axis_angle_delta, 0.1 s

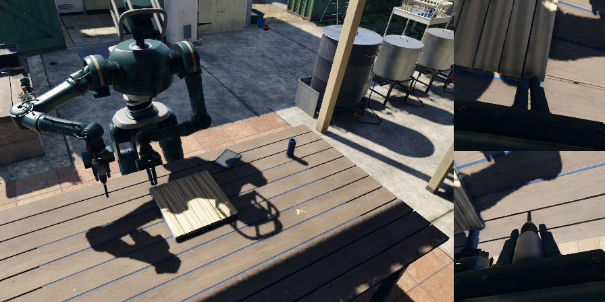R 382 -333 195, 1 0 -100, -7 -100 0, 34. L 356 -117 40, 52 -4 -85, -7 -100 0, 6. Base. Camera 1442 -494 1104, -64 46 -61, 54 84 6

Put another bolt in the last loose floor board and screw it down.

right position: 0.0 0.0 0.1; rotation: 0.98 -0.16 -0.14 0.1; gripper: 2.4
left position: 0.1 -0.1 -0.1; rotation: -0.13 0.98 -0.17 0.1; gripper: 0.0
base: 0.0 0.0 0.0
